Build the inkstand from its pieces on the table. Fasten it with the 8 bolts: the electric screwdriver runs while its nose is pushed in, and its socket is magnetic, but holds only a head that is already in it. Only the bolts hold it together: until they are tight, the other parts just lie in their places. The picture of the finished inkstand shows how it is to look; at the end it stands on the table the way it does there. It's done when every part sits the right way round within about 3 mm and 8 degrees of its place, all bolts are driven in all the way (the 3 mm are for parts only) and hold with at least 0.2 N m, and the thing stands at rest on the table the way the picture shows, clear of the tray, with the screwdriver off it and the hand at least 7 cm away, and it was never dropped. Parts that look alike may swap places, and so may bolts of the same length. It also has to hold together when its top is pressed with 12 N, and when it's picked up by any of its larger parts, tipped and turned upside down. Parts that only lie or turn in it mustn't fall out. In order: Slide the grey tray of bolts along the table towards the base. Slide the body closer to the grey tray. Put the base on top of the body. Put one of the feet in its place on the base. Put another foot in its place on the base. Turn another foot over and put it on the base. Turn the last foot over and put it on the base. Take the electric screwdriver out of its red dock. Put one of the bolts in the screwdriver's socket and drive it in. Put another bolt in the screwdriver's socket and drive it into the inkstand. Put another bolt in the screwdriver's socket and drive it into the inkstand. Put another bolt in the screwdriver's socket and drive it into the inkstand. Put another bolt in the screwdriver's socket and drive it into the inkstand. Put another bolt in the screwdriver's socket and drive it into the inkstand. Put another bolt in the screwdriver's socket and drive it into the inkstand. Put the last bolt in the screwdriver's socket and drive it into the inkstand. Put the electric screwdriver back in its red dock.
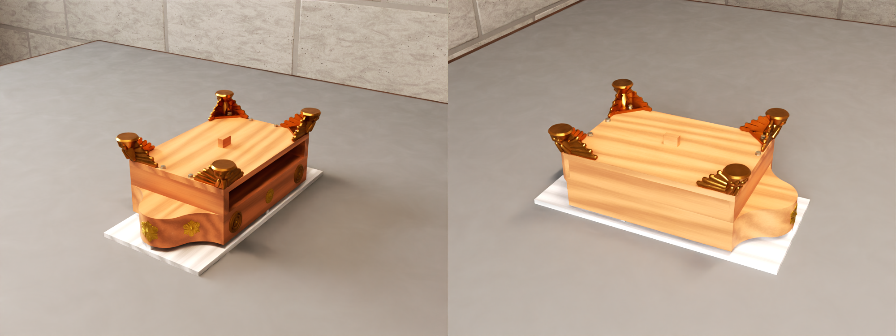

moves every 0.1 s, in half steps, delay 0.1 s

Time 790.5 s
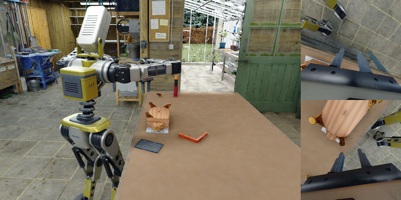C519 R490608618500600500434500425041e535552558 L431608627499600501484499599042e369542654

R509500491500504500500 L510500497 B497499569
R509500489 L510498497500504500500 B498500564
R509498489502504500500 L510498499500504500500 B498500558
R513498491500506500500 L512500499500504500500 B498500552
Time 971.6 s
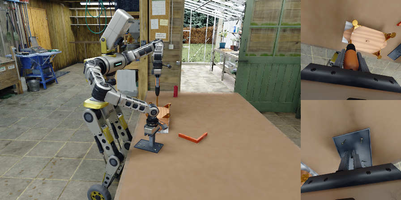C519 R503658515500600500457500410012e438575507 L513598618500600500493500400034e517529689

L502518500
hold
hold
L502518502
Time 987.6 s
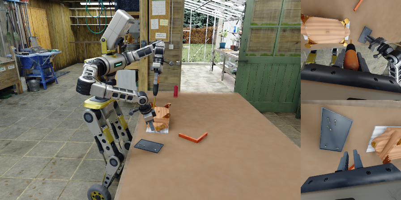C519 R504638523526595519488483598015e420565500 L509583575491595470478469408034e517530665

R502546444492568531500 L492504475536480493500
R502542444492566529500 L494506476533480491500
R502536452492558525500 L497518484526486494500
R501530462494546521506 L499530490516492495500
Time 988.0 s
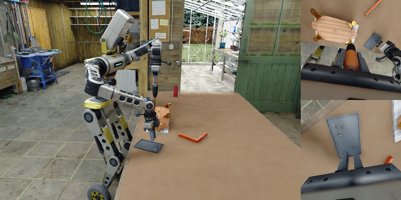C519 R505647511511599505541491591015e430567503 L508585570499600495490494401034e509525647

R502522474495534516500 L500532496
R501514482497522510500 L500524498
R499508492498512504500 L500514500500500500500
hold
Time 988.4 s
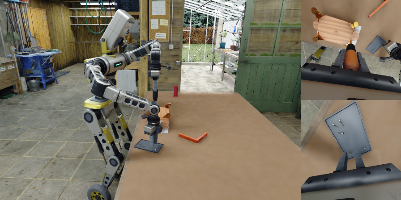C519 R505652506500600500560499580021e438569506 L508591569500600499493499400034e508528642

hold
R500498500
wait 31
L498500500
L498502502
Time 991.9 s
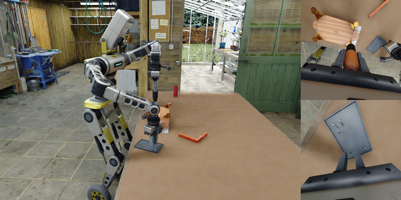C519 R505652506501600500561499579021e438569506 L508592569500600499493499400034e508528641

L498506502
L498506502
hold
L500502500
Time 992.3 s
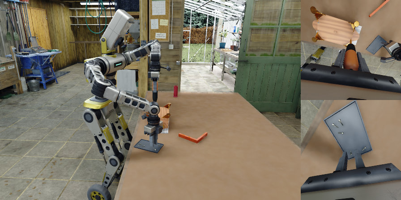C519 R505652506501600500561499579021e438569506 L508593570500600499493499400034e508529642

hold
L500500500
hold
hold
hold
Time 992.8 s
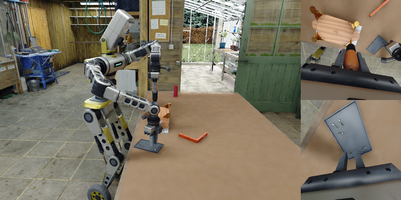C519 R505652506501600500561499579021e438569506 L508594570500600499493499400034e508529642

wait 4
L500504500
L500508500
L500512500
L500512500
L500512500
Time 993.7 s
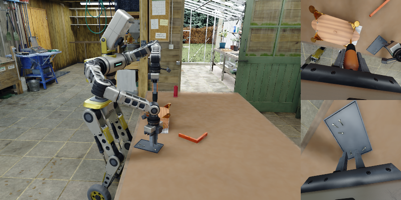C519 R505652506501600500561499579021e438569506 L508595570500600499493499400034e508530641

L500516500
L500516500
L500514500
L500516500
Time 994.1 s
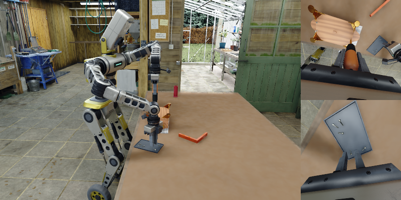C519 R505652506501600500561499579021e438569506 L508596570500600499493499400034e509530641

L500518500
hold
L500518500
hold
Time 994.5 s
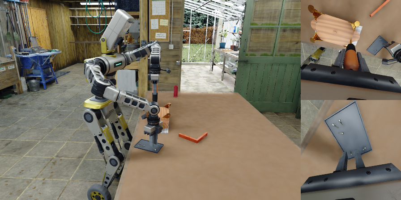C519 R505652506501600500561499579021e438569506 L508596570500600499493499400034e509530641

L500518500
hold
hold
Le508520499
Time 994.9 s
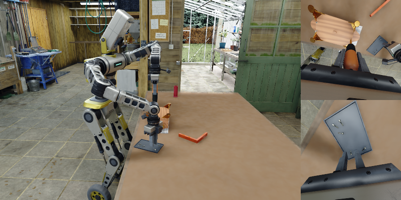C519 R505652506501600500561499579021e438569506 L508597570500600499493499400034e509531641

L500518500
hold
hold
L500518500
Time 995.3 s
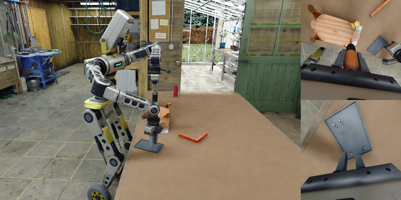C519 R505652506501600500561499579021e438570506 L508597570500600499493499400034e509532641

hold
L500520500
hold
hold
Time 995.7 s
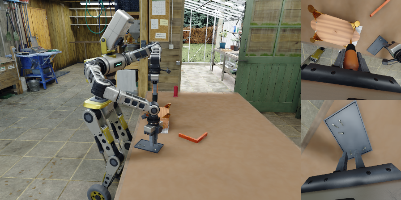C519 R505652506501600500561499579021e438570506 L508597570500600499493499400034e509532641

hold
hold
hold
L500520500
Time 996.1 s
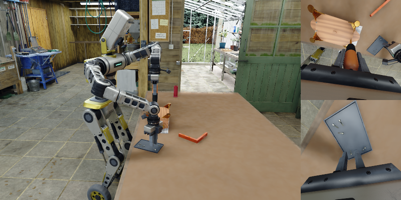C519 R505652506501600500561499579021e438570506 L508597570500600499493499400034e509532641

hold
hold
R502504498 L500520500
R502518496500504502500
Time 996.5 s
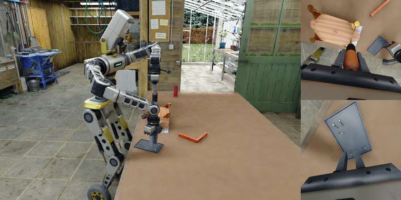C519 R505652506501600500561499579021e438570506 L508597570500600499493499400034e509532641

R502532496500508502491
R502534498500506502500
R500526498498504500500 L500520500
R500516498
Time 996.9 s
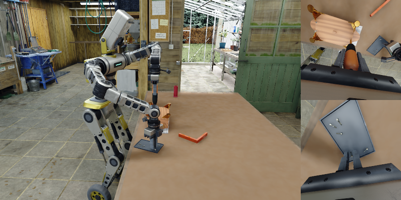C519 R505657505500600500564500577012e440572507 L508597570500600499493499400034e509532641

hold
hold
R502504500500500502487
L500520500
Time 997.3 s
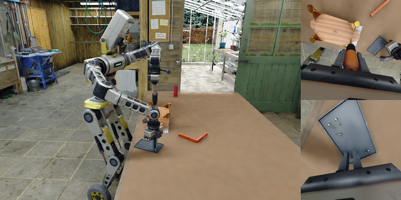C519 R505658505500600499565501576012e440573507 L508597570500600499493499400034e509533641

hold
hold
L500520500
hold
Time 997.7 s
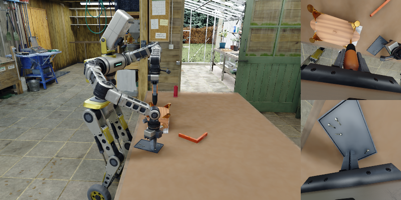C519 R505658505499600499565501576001e440573507 L508598570501600499493499400034e509533641

L500520500
hold
L500522500
hold
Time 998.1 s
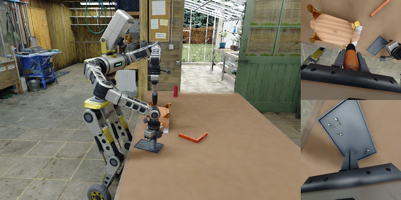C519 R505658505499600499565501576001e440573507 L508598570501600499493499400034e510533641

hold
hold
R502504500502500500500
hold
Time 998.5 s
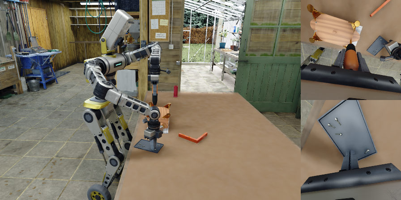C519 R505658505499600499565501576001e440573507 L508598570501600499493499400034e510533641

hold
hold
hold
hold
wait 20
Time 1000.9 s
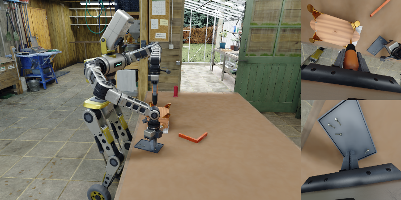C519 R505658505499600500565500576001e440573507 L508598570501600499493499400034e510533641

hold
hold
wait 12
R502492500 L500514500
R502474498 L500504500
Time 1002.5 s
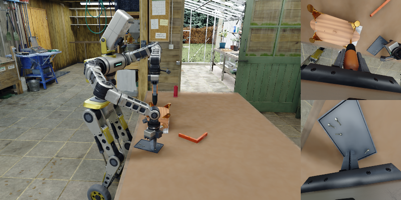C519 R505658505499600500565500576001e440573507 L508598570501600499493499400034e510533641

R500458506502490494500 L500492500
R497452518503474488500 L500478500
R496454532505456482500e458472481 L500458502498502500500
R495458542506440475500 L502432504494504502500
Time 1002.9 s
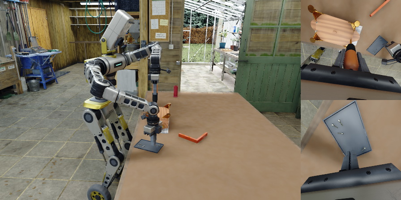C519 R505651507504600501558497582001e435569505 L508596570500600499493499400034e509532642

R496460550508432471500 L505440514482510505500
R494462555508432469500 L506464526465518509500
R496460554508432469500 L508482531459522509500
R494460555508430469500 L508492527465518509500
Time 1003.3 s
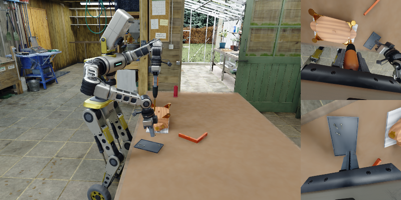C519 R504642517521597512512486598001e424566501 L509585572496599485485485402034e513528653

R492460553510430469500 L505496516476514506500
R492460553510430469500 L505498508486508503500
R490460555508430469500 L505500508486508503500
R490460555508430469500 L507500512480510503500
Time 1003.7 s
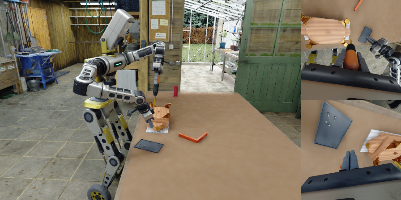C519 R502633529532589532458483589001e416565500 L510584577489594467476465409034e519532667

R488460553508432471500 L511502515470516506500
R490464549506436473500 L515506517461520509500
R493476545504448478500 L515514513461520509500
R499492540505462484500e514502501 L510520503469516508500
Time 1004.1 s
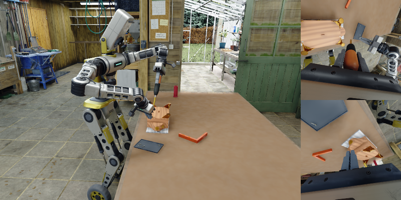C519 R500624540529580552418493557001e414566500 L512584579481584449469446422034e522541679

R502508532503478490500 L501522492482510505500
R506518522 L495520486492504503500
R503516514 L493512488498502500500
R500508504500500500500
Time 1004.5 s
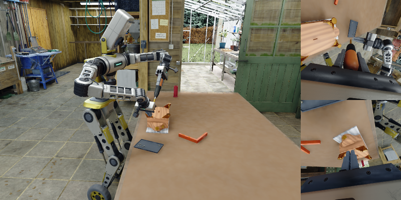C519 R500625547525577559408500540001e417567500 L513589578473574439465433434034e523551684

L500500500
hold
R500500500
L500498500
hold
L500498500498500500500
